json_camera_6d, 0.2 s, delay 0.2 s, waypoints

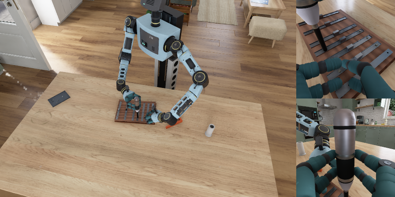R -76 47 1262, 55 65 -53, -83 43 -35, 26, tips 18 -21 130, 19 21 131, -19 21 131, -19 -21 131. L 1 115 1345, -61 -5 79, 66 -58 47, 0, tips 1 -1 132, 19 -13 105, -19 -13 106, -19 13 106. Base. Camera 1166, -1 -64 -77
{"right": {"position": [-0.076, 0.047, 1.262], "rotation": [-0.001, -0.631, -0.776, -0.834, 0.429, -0.348], "gripper": 0.026, "thumb": [0.018, -0.021, 0.130], "index": [0.019, 0.021, 0.131], "middle": [-0.019, 0.021, 0.131], "ring": [-0.019, -0.021, 0.131]}, "left": {"position": [0.001, 0.115, 1.345], "rotation": [-0.437, -0.811, -0.389, 0.662, -0.583, 0.472], "gripper": 0.000, "thumb": [0.001, -0.001, 0.132], "index": [0.019, -0.013, 0.105], "middle": [-0.019, -0.013, 0.106], "ring": [-0.019, 0.013, 0.106]}, "base": [0.000, 0.000, 0.000]}

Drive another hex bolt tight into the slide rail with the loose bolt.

{"right": {"position": [-0.076, 0.050, 1.265], "rotation": [0.006, -0.625, -0.781, -0.832, 0.430, -0.350], "gripper": 0.011, "thumb": [0.018, -0.001, 0.123], "index": [0.018, -0.011, 0.115], "middle": [-0.020, -0.012, 0.114], "ring": [-0.020, 0.011, 0.115]}, "left": {"position": [0.001, 0.115, 1.345], "rotation": [-0.432, -0.813, -0.390, 0.667, -0.579, 0.468], "gripper": 0.000, "thumb": [0.001, -0.001, 0.131], "index": [0.019, -0.013, 0.105], "middle": [-0.019, -0.013, 0.106], "ring": [-0.019, 0.013, 0.106]}, "base": [0.000, 0.000, 0.000]}
